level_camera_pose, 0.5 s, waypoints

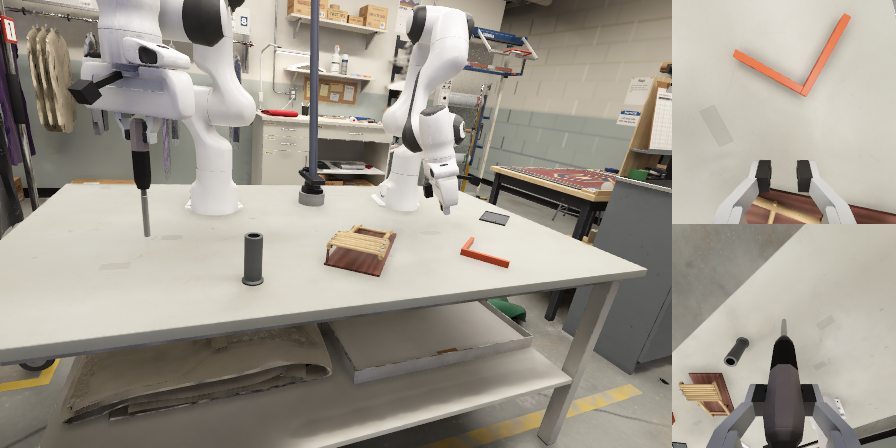R -329 98 640, 0 100 0, -96 0 29, 27. L 347 281 1014, 30 95 -2, -6 0 -100, 22. Camera 406, 3 33 94, 100 -10 0
R418525410500600500404500529027 L587570504530595498494500400022

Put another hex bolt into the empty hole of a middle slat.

R418524410500600500404500529000 L603570520530592526565500424022
